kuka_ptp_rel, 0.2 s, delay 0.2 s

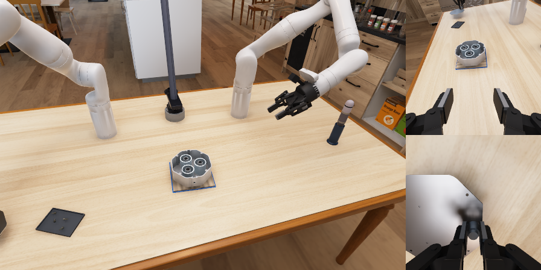R joints -22 48 34 86 -28 56 -1, 458 -685 835, -3 -1 -100, -90 -43 3, 16. L joints -72 49 -57 110 -18 63 129, 394 308 984, 0 -86 -50, -99 7 -14, 56. Camera 1028 -170 1438, -76 24 -61, 28 96 2

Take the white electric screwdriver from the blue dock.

R: PTP_REL {A1 4.97, A2 -3.69, A3 -0.77, A4 6.13, A5 1.32, A6 -3.39, A7 0.43}
R: GRIP(0.2)
L: PTP_REL {A1 -1.05, A2 -3.76, A3 0.69, A4 -4.59, A5 4.98, A6 4.23, A7 2.85}
